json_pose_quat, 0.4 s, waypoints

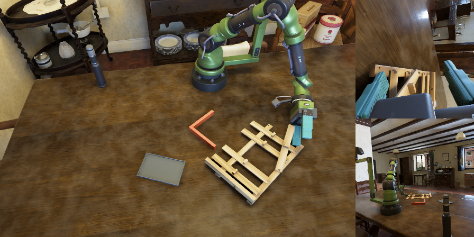R 438 220 824, 87 -31 -38, 35 -13 93, 91. Camera 884 -242 1508, -66 6 -74, 14 99 -4
{"arm": {"position": [0.438, 0.220, 0.824], "rotation": [0.454, 0.680, 0.476, 0.323], "gripper": 0.091}}

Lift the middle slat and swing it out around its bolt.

{"arm": {"position": [0.440, 0.220, 0.819], "rotation": [0.453, 0.680, 0.480, 0.319], "gripper": 0.094}}
